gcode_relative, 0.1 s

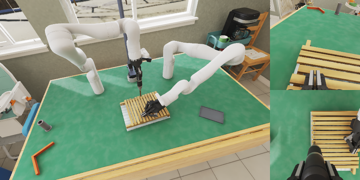R 280 12 266, 1 6 -100, 100 7 1, 36. L 456 -1 69, 7 -86 -50, -97 -17 15, 3. Camera 908 -95 795, -69 8 -72, 21 97 -10

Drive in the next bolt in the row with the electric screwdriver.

T1 G91 G1 X0.0 Y0.0 Z0.0 A0.0 B0.0 C0.0 S26.7
T2 G91 G1 X0.6 Y-0.1 Z-1.0 A0.0 B0.0 C0.0 S7.0
